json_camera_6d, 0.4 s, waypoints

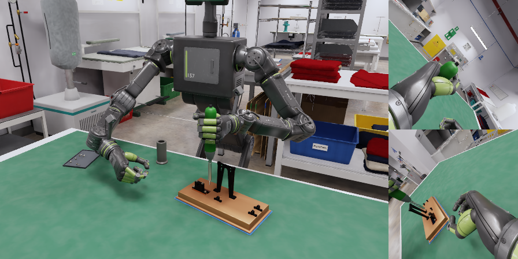R -141 133 974, 93 32 17, -1 50 -87, 4, tips 18 33 106, 18 62 108, 7 43 74, -10 40 66, -22 39 60. L -15 -18 865, -98 -1 -20, -19 -23 95, 0, tips 35 -63 103, 20 -36 71, 6 -35 70, -9 -30 65, -21 -29 64. Base. Camera 562, 1 -93 -36
{"right": {"position": [-0.141, 0.133, 0.974], "rotation": [0.365, -0.805, -0.467, -0.010, 0.499, -0.867], "gripper": 0.004, "thumb": [0.018, 0.033, 0.106], "index": [0.018, 0.062, 0.108], "middle": [0.007, 0.043, 0.074], "ring": [-0.010, 0.040, 0.066], "little": [-0.022, 0.039, 0.060]}, "left": {"position": [-0.015, -0.018, 0.865], "rotation": [0.053, -0.972, -0.229, -0.190, -0.235, 0.953], "gripper": 0.000, "thumb": [0.035, -0.063, 0.103], "index": [0.020, -0.036, 0.071], "middle": [0.006, -0.035, 0.070], "ring": [-0.009, -0.030, 0.065], "little": [-0.021, -0.029, 0.064]}, "base": [0.000, 0.000, 0.000]}

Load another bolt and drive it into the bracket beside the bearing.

{"right": {"position": [-0.141, 0.133, 0.974], "rotation": [0.365, -0.805, -0.467, -0.010, 0.498, -0.867], "gripper": 0.004, "thumb": [0.018, 0.033, 0.106], "index": [0.018, 0.061, 0.108], "middle": [0.007, 0.044, 0.074], "ring": [-0.010, 0.040, 0.066], "little": [-0.022, 0.039, 0.060]}, "left": {"position": [0.019, 0.022, 0.848], "rotation": [0.046, -0.972, -0.231, -0.167, -0.235, 0.957], "gripper": 0.000, "thumb": [0.034, -0.066, 0.101], "index": [0.021, -0.044, 0.056], "middle": [0.006, -0.045, 0.055], "ring": [-0.011, -0.044, 0.055], "little": [-0.021, -0.039, 0.048]}, "base": [0.000, 0.000, 0.000]}
